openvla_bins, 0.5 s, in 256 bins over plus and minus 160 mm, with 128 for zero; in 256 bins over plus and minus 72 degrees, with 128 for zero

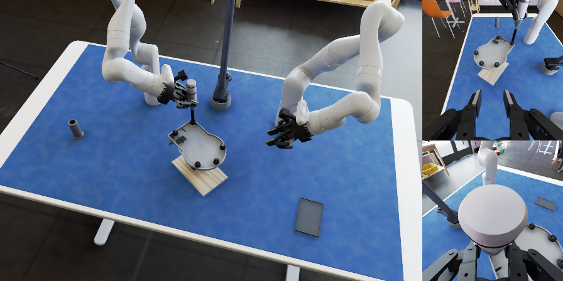R -76 -157 1312, 73 21 65, 27 78 -57, 35. L 214 -13 1199, -71 26 66, 24 -78 57, 39. Camera 1309, 2 -59 -81

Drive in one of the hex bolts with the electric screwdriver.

128 128 130 128 128 128 0 128 128 128 128 128 128 115
